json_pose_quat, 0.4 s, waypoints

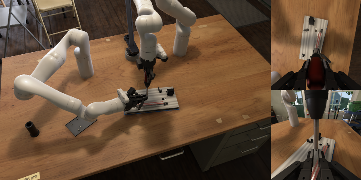R 427 -74 93, -24 92 -30, 97 26 0, 11. L 422 -51 250, 0 3 -100, 100 0 0, 32. Camera 1155 -357 1109, -60 20 -77, 31 95 0
{"right": {"position": [0.427, -0.074, 0.093], "rotation": [0.468, -0.491, -0.639, -0.363], "gripper": 0.011}, "left": {"position": [0.422, -0.051, 0.250], "rotation": [0.010, -0.707, -0.707, -0.011], "gripper": 0.032}}

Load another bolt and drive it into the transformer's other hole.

{"right": {"position": [0.442, -0.195, 0.095], "rotation": [0.389, -0.543, -0.686, -0.291]}, "left": {"position": [0.404, 0.001, 0.272], "rotation": [0.008, -0.825, -0.564, -0.008], "gripper": 0.000}}
